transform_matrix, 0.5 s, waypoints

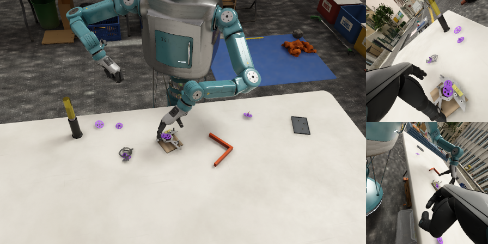R 390 -213 897, 0 1 -100, 25 97 1, 3, tips 18 34 106, 18 60 108, 7 43 74. L 558 137 848, 0 1 -100, -80 60 1, 96, tips 15 13 123, 21 -106 124, 4 -106 125. Base. Camera 1429 444 1876, -66 -19 -72, -32 95 4
right matrix: -0.968 0.252 -0.001 0.390 0.252 0.968 0.008 -0.213 0.003 0.008 -1.000 0.897; gripper: 0.003; thumb: 0.018 0.034 0.106; index: 0.018 0.060 0.108; middle: 0.007 0.043 0.074
left matrix: -0.598 -0.801 -0.003 0.558 -0.801 0.598 0.014 0.137 -0.010 0.011 -1.000 0.848; gripper: 0.096; thumb: 0.015 0.013 0.123; index: 0.021 -0.106 0.124; middle: 0.004 -0.106 0.125
base: 0.000 0.000 0.000

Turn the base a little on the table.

right index: 0.018 0.061 0.108; middle: 0.007 0.044 0.074
left matrix: -0.598 -0.801 -0.003 0.559 -0.801 0.598 0.002 0.137 0.000 0.003 -1.000 0.775; thumb: 0.015 0.012 0.123
